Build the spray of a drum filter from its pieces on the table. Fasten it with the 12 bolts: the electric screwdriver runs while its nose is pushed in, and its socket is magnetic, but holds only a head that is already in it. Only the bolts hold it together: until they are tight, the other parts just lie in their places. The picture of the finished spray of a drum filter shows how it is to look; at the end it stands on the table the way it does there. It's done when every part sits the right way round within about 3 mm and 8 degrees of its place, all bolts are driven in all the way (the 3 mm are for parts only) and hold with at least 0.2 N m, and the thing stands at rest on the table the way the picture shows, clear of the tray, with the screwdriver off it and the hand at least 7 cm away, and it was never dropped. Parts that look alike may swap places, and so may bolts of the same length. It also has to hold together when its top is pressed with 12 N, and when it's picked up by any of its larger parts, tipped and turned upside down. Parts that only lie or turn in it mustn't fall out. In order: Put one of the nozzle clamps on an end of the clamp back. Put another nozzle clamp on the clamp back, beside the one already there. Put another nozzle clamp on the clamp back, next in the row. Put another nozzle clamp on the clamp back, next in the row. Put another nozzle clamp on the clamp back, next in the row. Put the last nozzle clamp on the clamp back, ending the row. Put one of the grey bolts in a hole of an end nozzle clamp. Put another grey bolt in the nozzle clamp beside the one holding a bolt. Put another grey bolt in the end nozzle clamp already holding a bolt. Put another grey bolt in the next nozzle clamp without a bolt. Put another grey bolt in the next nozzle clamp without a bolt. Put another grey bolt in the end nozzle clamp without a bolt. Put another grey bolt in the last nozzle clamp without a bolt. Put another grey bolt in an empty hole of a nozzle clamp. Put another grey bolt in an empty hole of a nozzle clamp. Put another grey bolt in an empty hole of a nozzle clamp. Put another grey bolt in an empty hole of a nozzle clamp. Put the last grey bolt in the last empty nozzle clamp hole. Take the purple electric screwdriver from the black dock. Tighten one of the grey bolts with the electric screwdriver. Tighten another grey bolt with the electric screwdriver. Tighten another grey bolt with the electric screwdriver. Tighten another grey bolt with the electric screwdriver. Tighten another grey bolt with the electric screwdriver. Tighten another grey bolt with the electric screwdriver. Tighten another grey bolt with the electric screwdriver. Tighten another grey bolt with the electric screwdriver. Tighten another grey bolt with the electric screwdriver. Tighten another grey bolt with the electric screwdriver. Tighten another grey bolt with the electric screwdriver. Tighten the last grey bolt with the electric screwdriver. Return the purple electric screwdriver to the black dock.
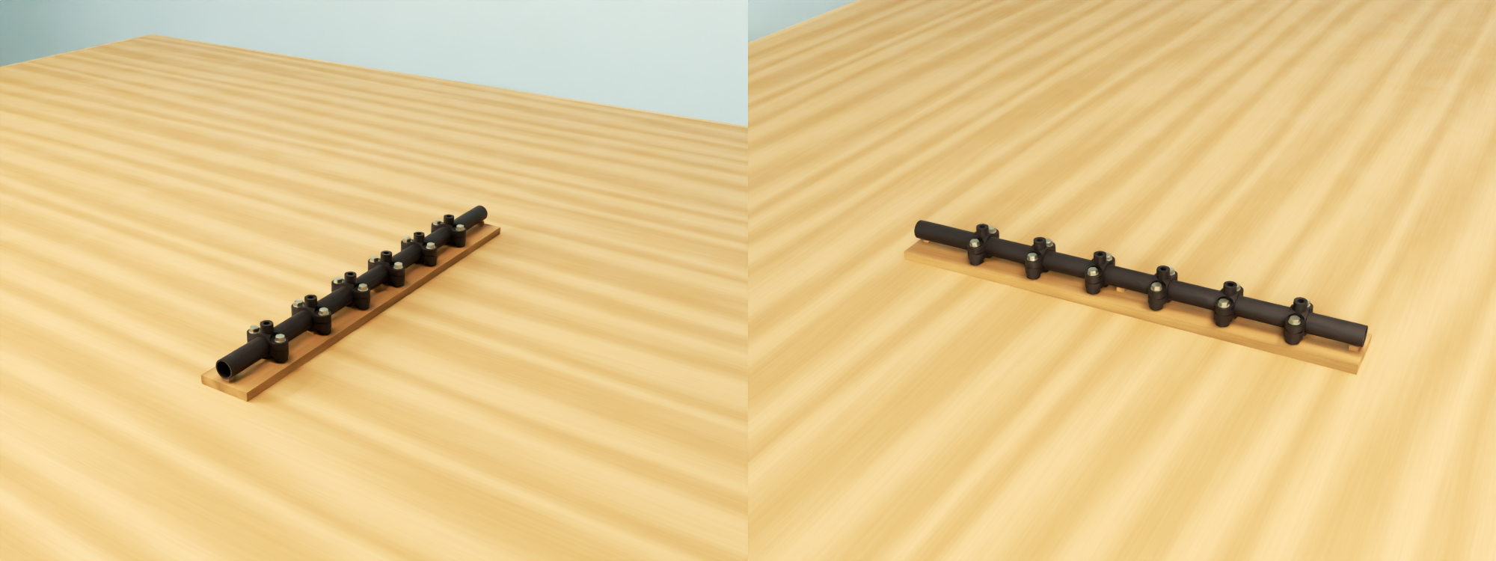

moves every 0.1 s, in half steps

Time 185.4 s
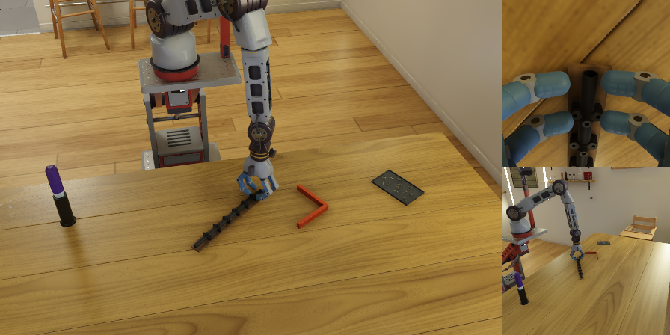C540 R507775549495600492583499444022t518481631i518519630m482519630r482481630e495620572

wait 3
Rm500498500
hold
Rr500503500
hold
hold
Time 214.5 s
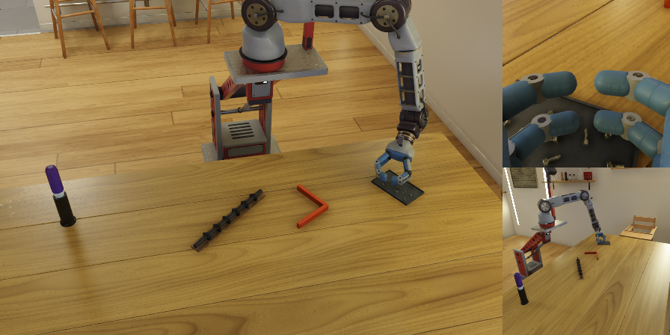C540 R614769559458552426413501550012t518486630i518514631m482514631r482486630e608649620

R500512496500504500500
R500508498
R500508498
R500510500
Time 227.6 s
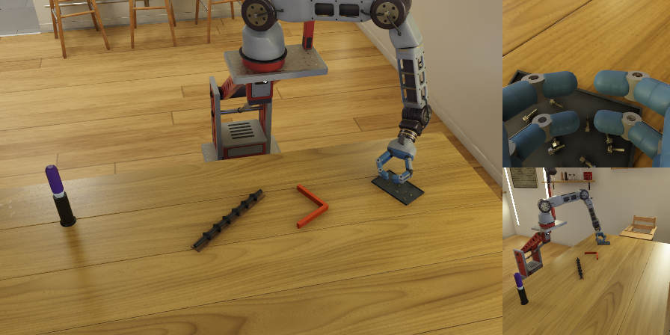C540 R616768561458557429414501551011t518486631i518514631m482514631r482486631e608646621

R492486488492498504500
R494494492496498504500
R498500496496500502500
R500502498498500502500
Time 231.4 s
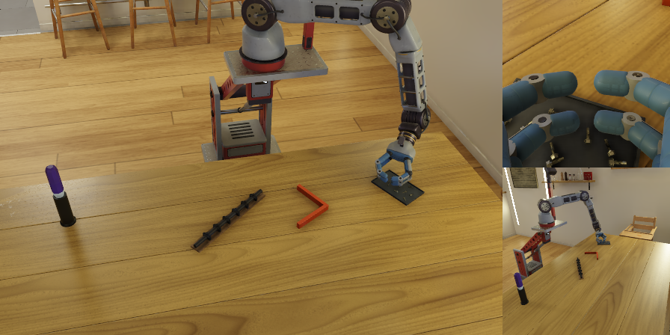C540 R615769559457552427414500551011t518486631i518514631m482514631r482486631e609650620

R500506504500502500500
R500508502
R500510500
R500510498
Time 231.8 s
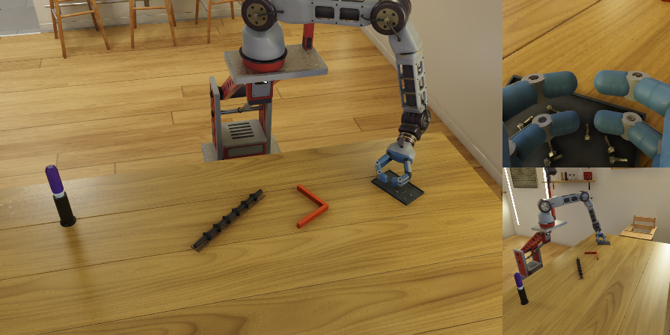C540 R615771559456552427414500552011t518486631i518514631m482514631r482486631e609651621

R498508498
R498506498
hold
R502502500
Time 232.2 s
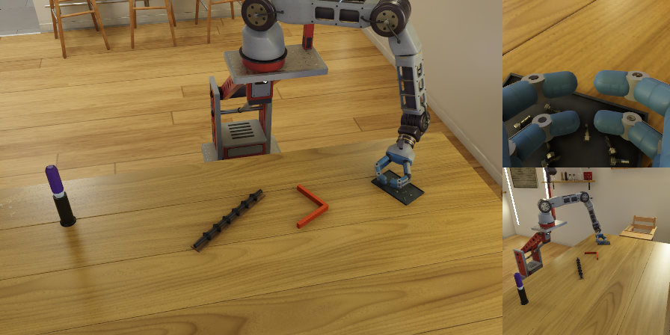C540 R615772559456552427414500552011t518486631i518514631m482514631r482486631e609652620

R502502500
R500504500
R500504500
hold
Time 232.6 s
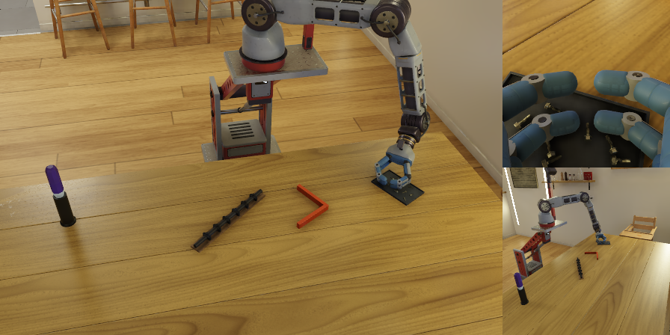C540 R615773559456552427414500552011t518486631i518514631m482514631r482486631e609653620

R500502500
hold
R500500502
R502500506
R504500510
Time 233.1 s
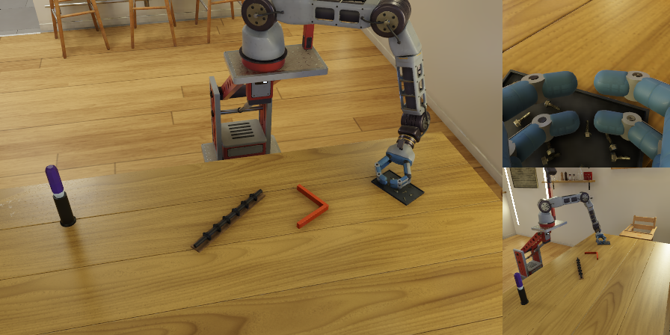C540 R615773560456552427414500552011t518486631i518514631m482514630r482486630e609653621

R506500512
R506500512
R508500510
R506502508
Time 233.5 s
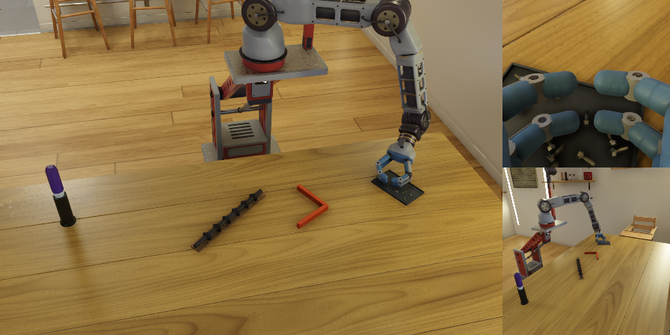C540 R617773562456552427414500552011t518486631i518514631m482514630r482486630e610653622

R502502502
R496502498
R500500500
Rm500501501
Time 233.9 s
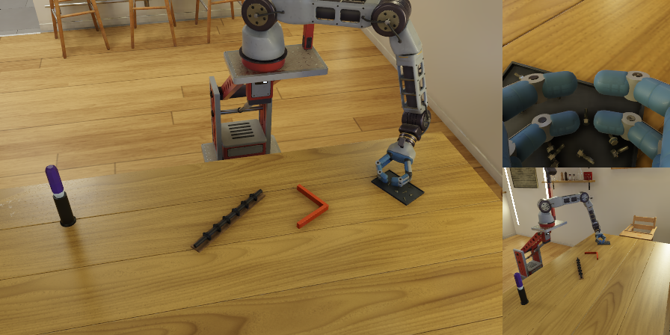C540 R617773562456552427414500552011t518486631i518514631m482514630r482486630e610653622

hold
hold
hold
hold
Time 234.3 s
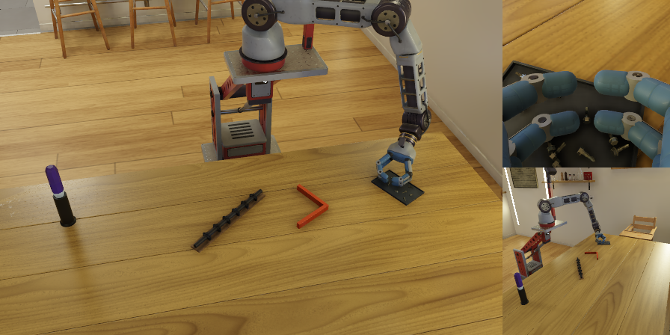C540 R617773562456552427414500552012t518486631i518514631m482514631r482486630e610653623

hold
hold
hold
hold
hold
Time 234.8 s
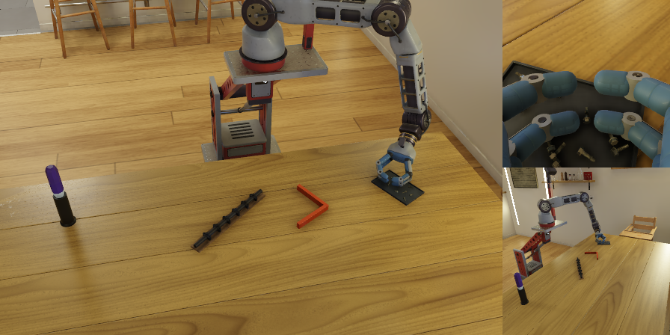C540 R617773562456552427414500552012t518486631i518514631m482514631r482486630e610653623

R498500498
hold
Rm500501500
R500502498
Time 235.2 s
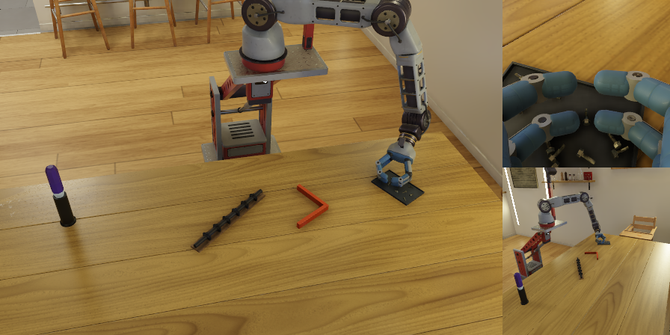C540 R617773562456552427414500552012t518486631i518514631m482514631r482486630e610653622

hold
hold
R500502500
hold
hold
Rm500500501r500499501
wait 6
R500504500m500500501
Rt500501500i500499500m500499501r500500501
R500506500t500504500i500496500m500496500r500504500
Rt500505500i500495500m500495500r500505500
Ri500495500m500495500r500505500
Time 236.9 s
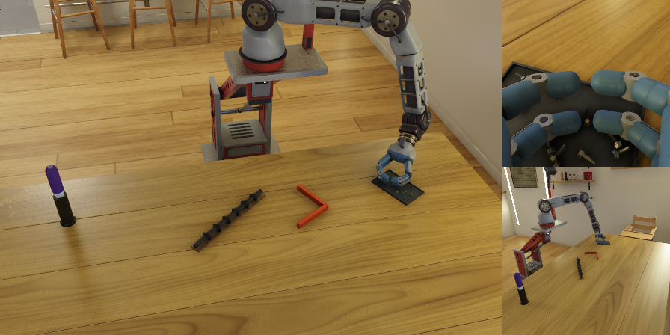C540 R617773562456552427414500552005t518489631i518511631m482512630r482488630e610653622

Rt500504500i500495500m500495500r500505500
Rt500504500i500495500m500495500r500505500
Rt500504500i500496500m500498500r500502500
Rt500499499i500498498m500499499r500501499
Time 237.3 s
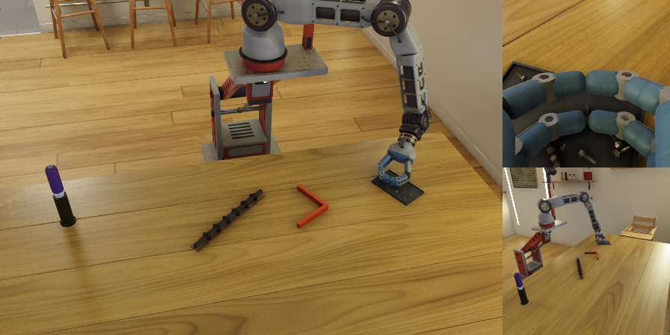C540 R617773562456552427414500552000t518493631i518507632m482509631r482492631e610653622

Rt500501497i500495496m500496497r500504497
Rt500503497i500493495m500493496r500507496
Rt500503498i500495497m500494497r500506497
Rt500502499i500496498m500496498r500504498
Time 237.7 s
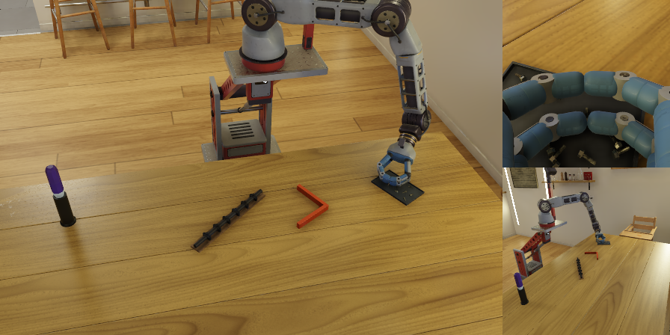C540 R617773562456552427414500552000t518493629i518505630m482508629r482492629e610653622

hold
R500504500
R500502500
R500500500
hold
R498498500m500496499r500504499
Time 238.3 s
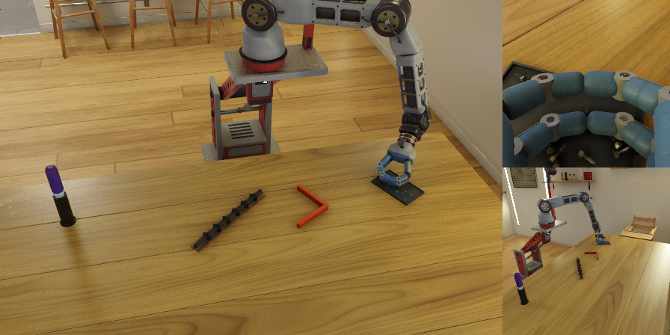C540 R617773562456552427414500552000t518493630i518505630m482508629r482493629e610653622

R500496500i500495497m500495498r500505498
R500496500t500503499
Rt500504498i500494496m500494496r500506496
Ri500493496m500493496r500507496
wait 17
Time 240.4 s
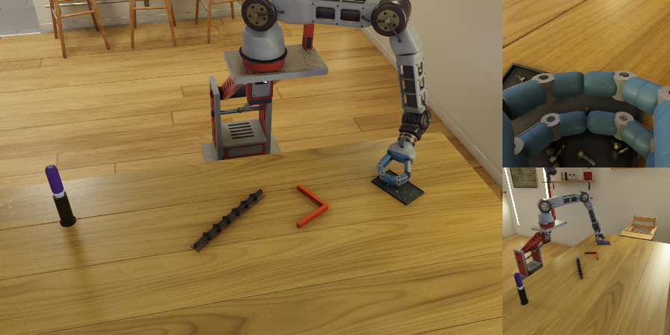C540 R617772562456552427414500552000t518493630i518505630m482507630r482493630e610653622

R498496500t500507496i500489493m500489493r500511493
R496492498500502498500t500510493i500485489m500484489r500516489
R486486494498508494500i500485489
R472482487496516490500i500485489
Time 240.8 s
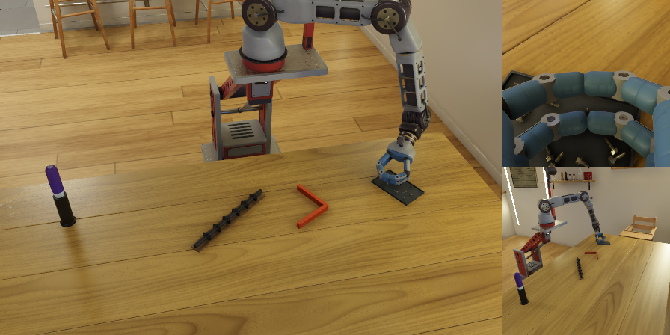C540 R615770561455553428416503554000t518494629i518504629m482507630r482493630e609651622

R454482481492528484500
R436484475488538478500
R424486473486546474500
R418490472484552474500
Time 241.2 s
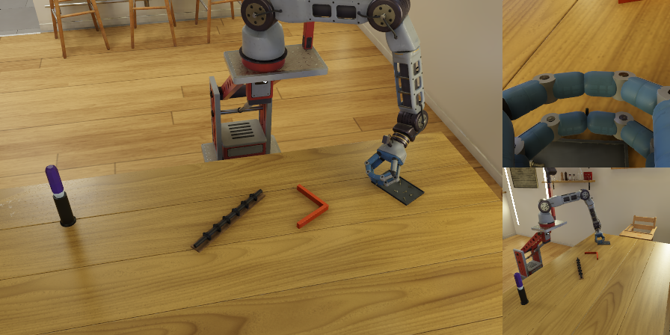C540 R601767557445555437435520574000t518494629i518504629m482507630r482493630e605646615

R418494472482554474500
R418492472480556474500
R420492475478556476500
R422494477478554478500
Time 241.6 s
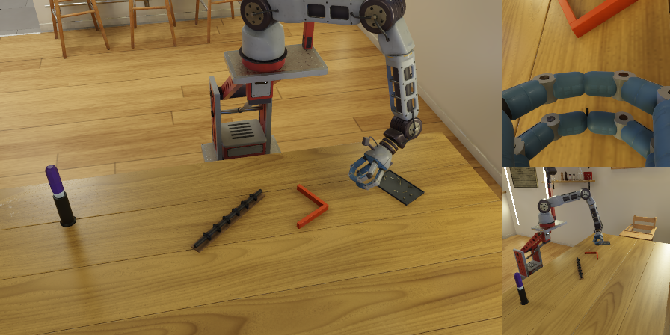C540 R585766552434559453473540588000t518494629i518504629m482507630r482493630e598642604

R428494477478554478500
R430494477476554478500
R432496479476556480500
R432498479474556482500
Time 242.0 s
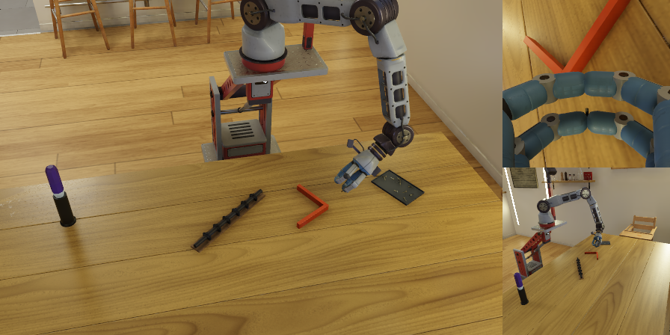C540 R571765548428563470513555583000t518494629i518504629m482507630r482493630e589640594

R432498477474556484500
R432500475474554486500
R432500473474554486500
R434498473472554485500
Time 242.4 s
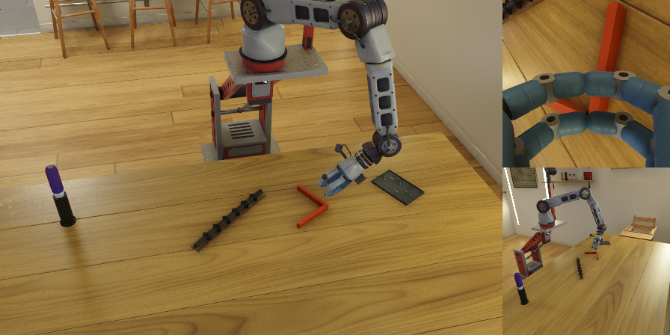C540 R557766543427567486547565560000t518494629i518504629m482507630r482493630e579639585

R436498475472556487500
R438500475472556487500
R438500473472556489500
R439500471470554491500
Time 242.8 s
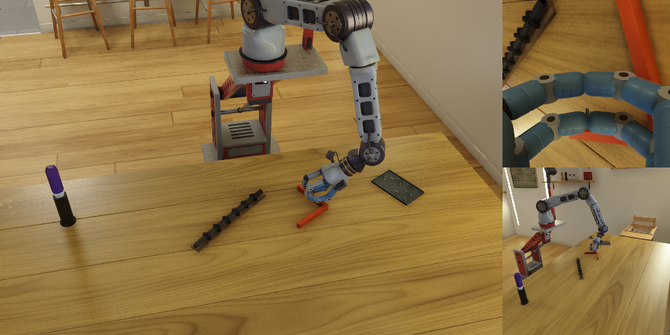C540 R545766539430571500569568523000t518494629i518504629m482507630r482493630e567637577

R439500469470554491500
R441502469472556491500
R443500467472556491500
R443502467472556493500
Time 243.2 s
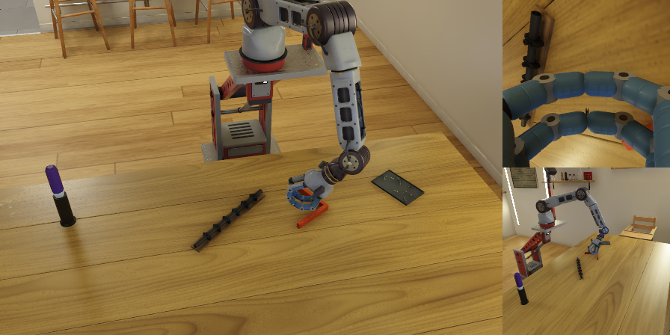C540 R533766533436576512574565481000t518494629i518504629m482507630r482493630e555637571

R443500465470556495500
R441500465472556495500
R441500467472556495500
R439500467472556497500
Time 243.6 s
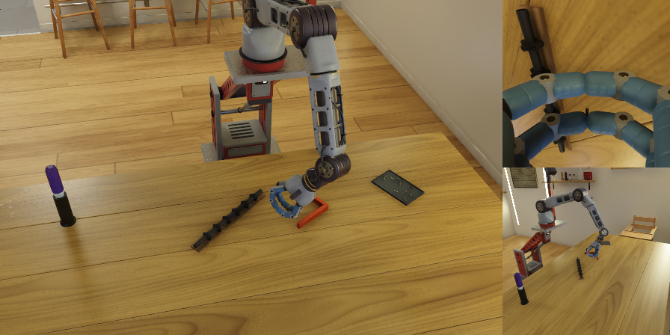C540 R522766526445581520560555442000t518494629i518504629m482507630r482493630e543638566

R441500465472556497500
R439502463472556497500
R437502463472556497500
R437502463474556500500
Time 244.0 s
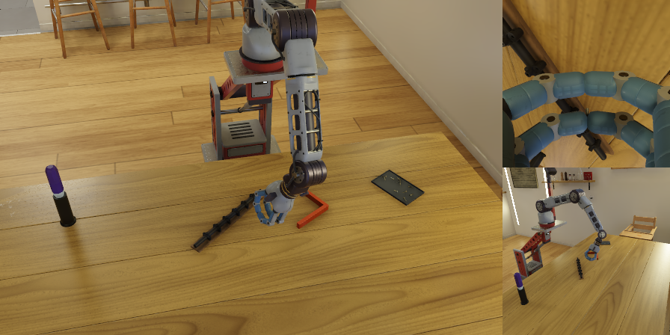C540 R510767518455586524531540414000t518494629i518504629m482507630r482493630e530639563

R437500461474558500500
R437502461474558500500
R433502461474556500500
R431502463474556500500
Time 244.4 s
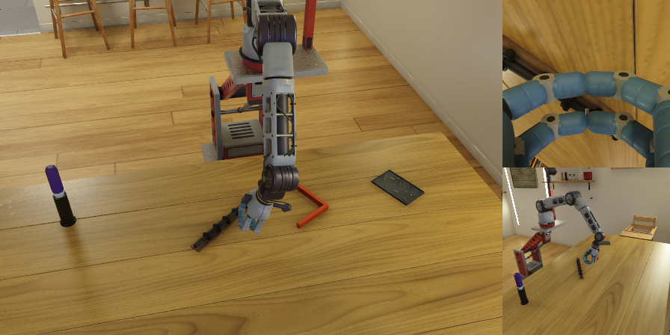C540 R497767510465591524494524403000t518494629i518504629m482507630r482493630e518642561

R429502461474558500500
R429500461474558500500
R431502461476556500500
R435506465478552500500
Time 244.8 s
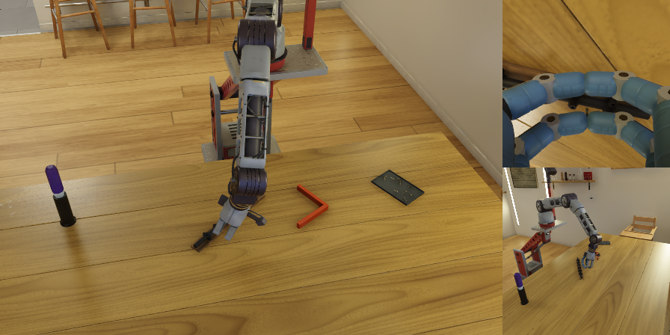C540 R483767502475595521456508411000t518494629i518504629m482507630r482493630e506645560

R445512469482546500500
R458512477484534500500
R474514486490522500500
R488510494494512500500
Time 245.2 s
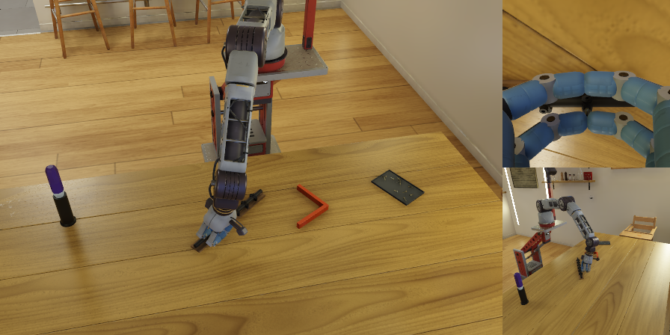C540 R475770498479596517437501422000t518494629i518504629m482507630r482493630e499649560

R496510496
hold
hold
hold
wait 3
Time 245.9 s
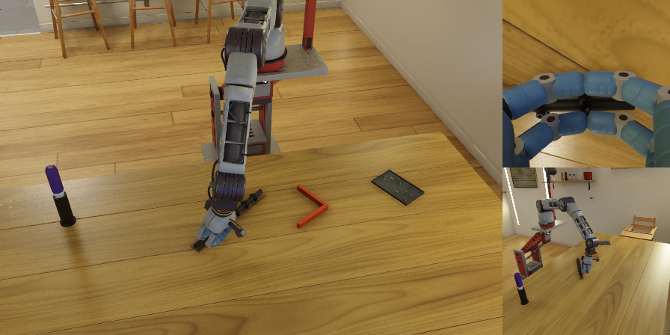C540 R475771498480596517437500423000t518494629i518504629m482507630r482493630e498651560

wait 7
R500502502t500513491i500480485m500480485r500520485
R502506502t500513490i500479484m500478484r500521484
R504508502
R502508502t500513490r500522483
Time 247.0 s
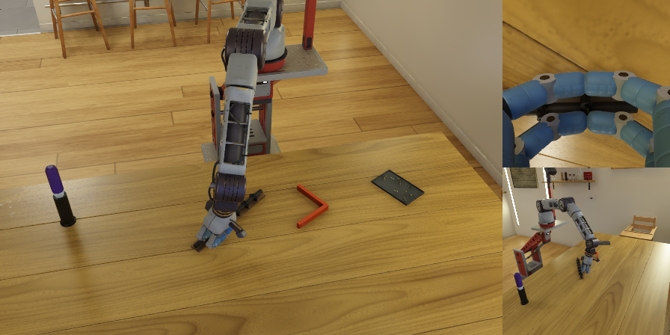C540 R475772498480596517437500423000t518494629i518504629m482507630r482493630e498651560

R500506502m500478483r500522483
hold
R500504500
hold
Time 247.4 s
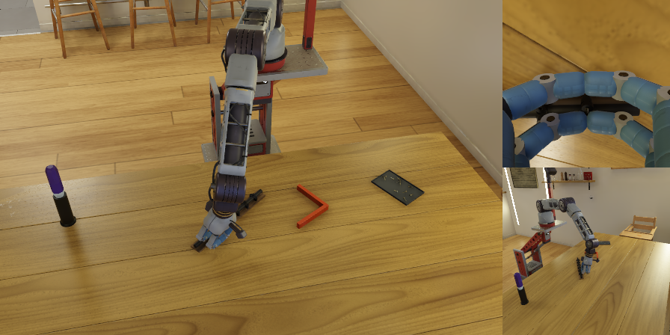C540 R475773498480596517437500423000t518494629i518504629m482507630r482493630e498652560

R500502502
R500500502500498500500
R500502500500496500500
R500502500500502500500
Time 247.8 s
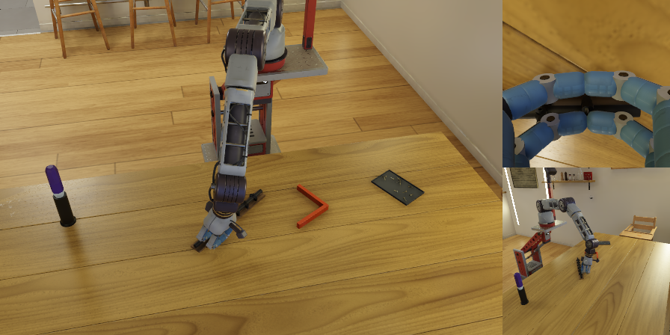C540 R475773498479596516438500422000t518494629i518504629m482507630r482493630e498652560

R500502500500506500500
R498500500500500500500
R500500500500500500500
hold
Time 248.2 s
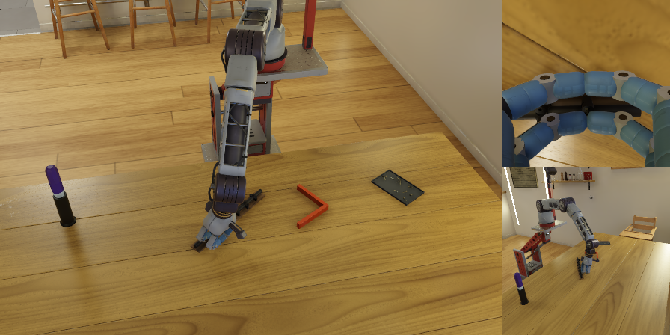C540 R475773498480596517436500423000t518494629i518504629m482507630r482493630e498652560

hold
hold
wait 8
Rt500512491i500481485m500480484r500521484
R500498500t500511492i500482487m500481486r500519486
